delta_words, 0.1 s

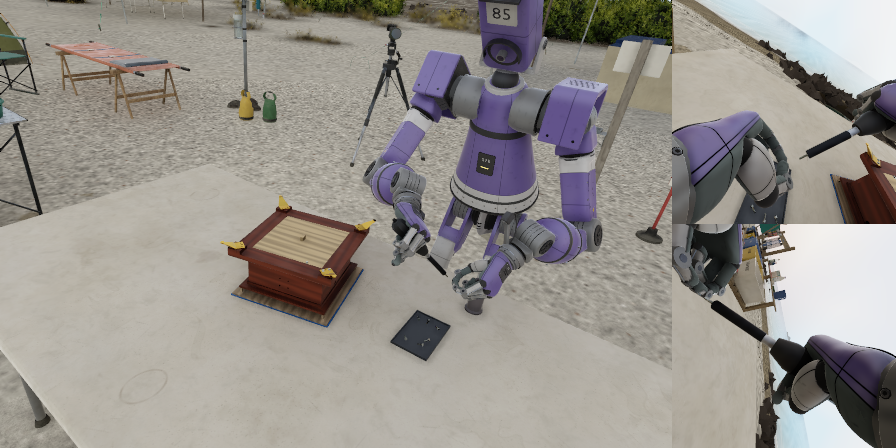R 171 527 785, -50 65 -58, 48 -35 -81, 0, tips 12 50 118, 20 32 117, 7 41 73, -10 38 71. L 314 605 827, -82 52 25, 18 -19 97, 0, tips 18 -40 106, 19 -51 107, 7 -44 69, -10 -41 61. Base. Camera 763, 4 49 87, 100 -7 0

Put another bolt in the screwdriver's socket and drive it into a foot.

R left 32 up 9 away 13 tipnear 1 cw 1 tipright 1t517519488i502492495m500500497r500501494 L left 2 down 10 away 2 tipnear 4 cw 3 tipright 7 open 2t500506501i499491501m500501504r500501505 B500500500
